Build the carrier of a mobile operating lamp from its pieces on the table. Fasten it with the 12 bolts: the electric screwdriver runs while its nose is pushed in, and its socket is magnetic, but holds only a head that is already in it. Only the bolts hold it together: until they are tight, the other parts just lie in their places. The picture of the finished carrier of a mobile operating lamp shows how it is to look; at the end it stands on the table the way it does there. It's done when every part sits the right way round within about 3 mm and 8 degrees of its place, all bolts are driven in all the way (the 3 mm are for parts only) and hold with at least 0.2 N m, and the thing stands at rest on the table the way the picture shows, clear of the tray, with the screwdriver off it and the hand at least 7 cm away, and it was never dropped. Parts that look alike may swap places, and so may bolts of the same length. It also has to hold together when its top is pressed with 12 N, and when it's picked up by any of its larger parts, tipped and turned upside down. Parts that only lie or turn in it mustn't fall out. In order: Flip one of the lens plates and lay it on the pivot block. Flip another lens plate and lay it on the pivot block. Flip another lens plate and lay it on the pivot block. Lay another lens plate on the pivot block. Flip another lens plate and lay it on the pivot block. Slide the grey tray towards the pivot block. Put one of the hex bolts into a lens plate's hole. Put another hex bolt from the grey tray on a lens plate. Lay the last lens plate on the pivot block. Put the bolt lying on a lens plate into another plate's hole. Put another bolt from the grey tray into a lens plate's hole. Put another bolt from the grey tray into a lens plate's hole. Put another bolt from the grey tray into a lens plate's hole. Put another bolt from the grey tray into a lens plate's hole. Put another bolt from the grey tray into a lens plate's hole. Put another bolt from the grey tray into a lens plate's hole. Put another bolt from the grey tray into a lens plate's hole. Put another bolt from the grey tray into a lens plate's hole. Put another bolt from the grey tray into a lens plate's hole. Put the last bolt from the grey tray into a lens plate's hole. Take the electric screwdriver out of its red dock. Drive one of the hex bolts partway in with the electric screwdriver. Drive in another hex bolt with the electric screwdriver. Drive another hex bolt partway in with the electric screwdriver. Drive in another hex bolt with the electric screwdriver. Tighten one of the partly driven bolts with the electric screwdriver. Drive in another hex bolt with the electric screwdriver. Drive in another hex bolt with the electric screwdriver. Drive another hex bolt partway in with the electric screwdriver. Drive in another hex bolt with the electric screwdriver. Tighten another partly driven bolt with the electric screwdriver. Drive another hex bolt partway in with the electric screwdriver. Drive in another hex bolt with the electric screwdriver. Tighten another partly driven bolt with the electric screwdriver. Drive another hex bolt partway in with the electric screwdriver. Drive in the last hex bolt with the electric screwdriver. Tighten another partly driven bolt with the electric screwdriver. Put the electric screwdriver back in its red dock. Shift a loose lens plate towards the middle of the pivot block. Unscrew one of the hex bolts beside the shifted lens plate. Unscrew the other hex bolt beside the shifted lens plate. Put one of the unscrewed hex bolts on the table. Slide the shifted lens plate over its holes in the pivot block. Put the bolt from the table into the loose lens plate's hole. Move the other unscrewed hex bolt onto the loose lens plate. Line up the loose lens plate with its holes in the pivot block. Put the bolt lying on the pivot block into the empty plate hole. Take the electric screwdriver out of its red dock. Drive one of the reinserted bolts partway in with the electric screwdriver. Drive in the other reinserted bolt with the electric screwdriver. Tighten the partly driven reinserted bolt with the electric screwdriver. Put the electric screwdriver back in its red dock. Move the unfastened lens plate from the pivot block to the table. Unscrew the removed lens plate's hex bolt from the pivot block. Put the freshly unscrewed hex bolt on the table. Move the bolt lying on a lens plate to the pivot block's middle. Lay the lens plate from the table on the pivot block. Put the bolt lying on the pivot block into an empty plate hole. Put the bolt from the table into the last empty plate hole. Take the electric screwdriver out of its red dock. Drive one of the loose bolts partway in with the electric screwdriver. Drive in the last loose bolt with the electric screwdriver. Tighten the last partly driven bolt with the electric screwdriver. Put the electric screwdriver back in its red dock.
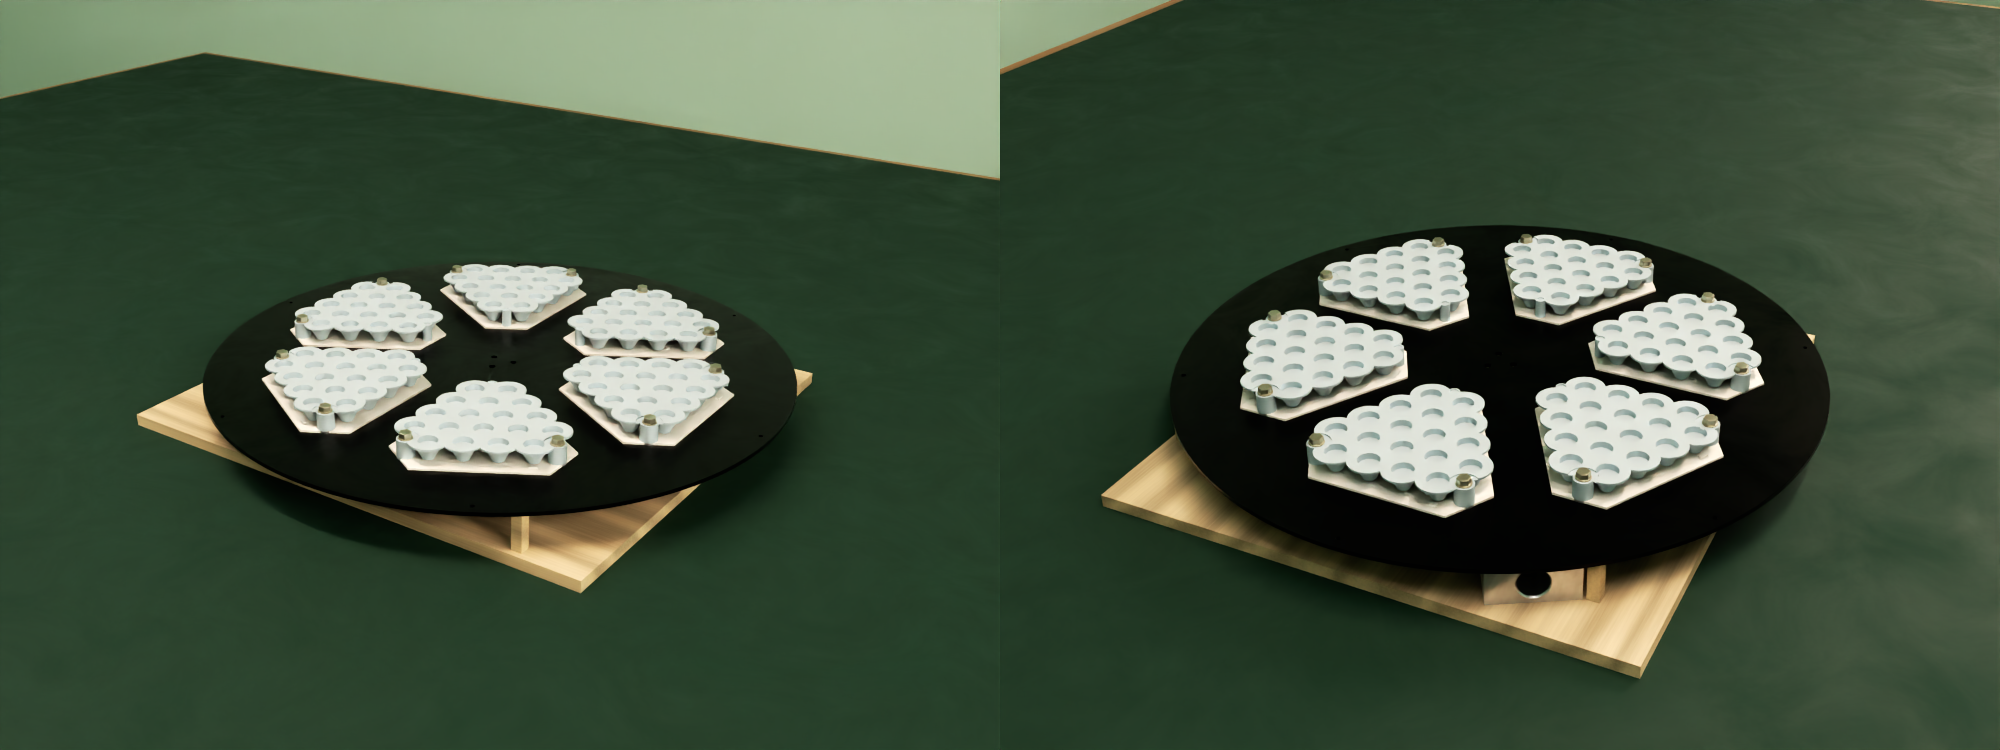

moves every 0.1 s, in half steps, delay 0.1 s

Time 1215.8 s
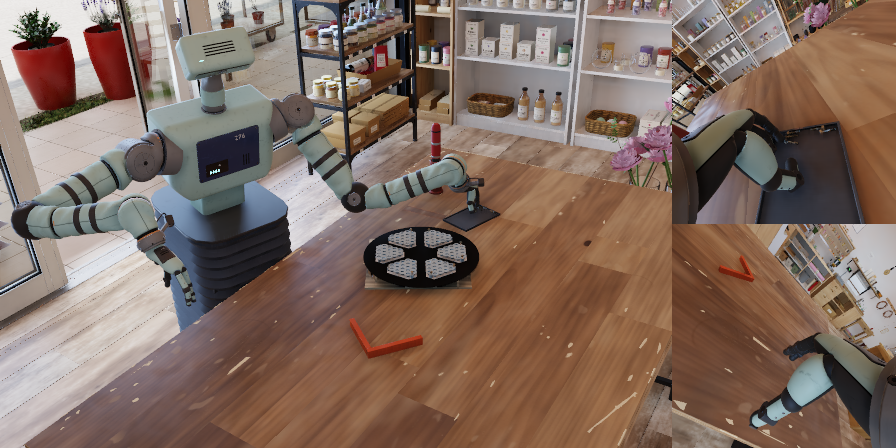C529 R396717574502600499570498428081t513489603i518587605m503589605e307683608 L590753714522597486464495407016t514481591i514440591m505463562e499729701

L496498496500492500500
L496498496500490500500
L496498493500490500500
L496498493500488500500
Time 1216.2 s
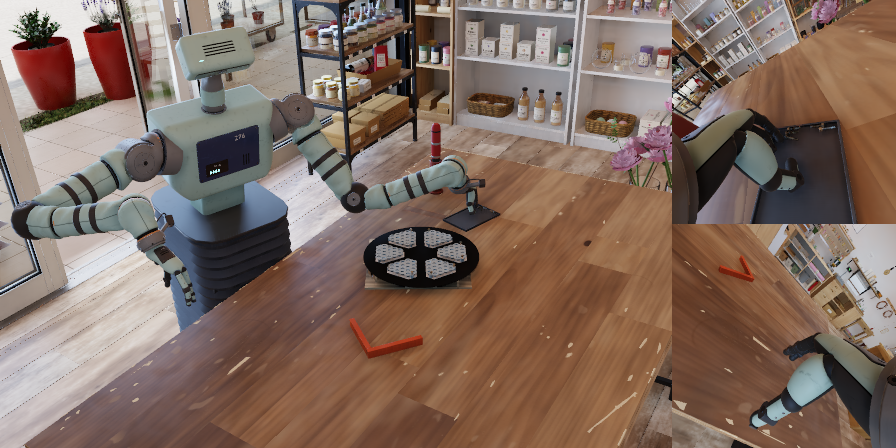C529 R396717574502600499570498428081t513489603i518587605m503589605e307683608 L589753712523597488470495405016t514481591i514440591m505463562e499728698

L496498493500486500500
L497496494500486500500
L499496493500484500500
L500496492500484500500
